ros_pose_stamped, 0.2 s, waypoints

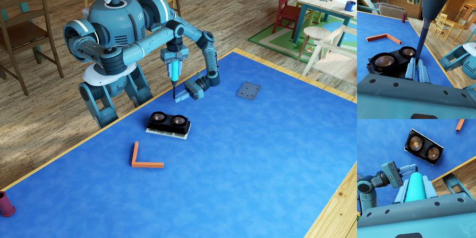R 373 24 254, 1 -1 -100, -37 -93 0, 34. L 376 36 106, -31 -91 -27, -95 33 0, 8. Base. Camera 1230 -883 1056, -51 56 -65, 73 68 2
right_pose: {position: {x: 0.3734, y: 0.0238, z: 0.2536}, orientation: {x: 0.983, y: -0.186, z: 0.004, w: 0.002}}
right_gripper: {position: 0.0336}
left_pose: {position: {x: 0.3756, y: 0.0365, z: 0.1056}, orientation: {x: 0.461, y: -0.648, z: 0.352, w: 0.493}}
left_gripper: {position: 0.0078}
base: {forward: 0.0000, left: 0.0000, turn_left: 0.000}

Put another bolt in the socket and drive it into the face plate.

right_pose: {position: {x: 0.3734, y: 0.0238, z: 0.2591}, orientation: {x: 0.983, y: -0.186, z: 0.004, w: 0.001}}
right_gripper: {position: 0.0000}
left_pose: {position: {x: 0.3765, y: 0.0396, z: 0.1066}, orientation: {x: 0.461, y: -0.649, z: 0.351, w: 0.493}}
left_gripper: {position: 0.0089}
base: {forward: 0.0000, left: -0.0002, turn_left: 0.000}
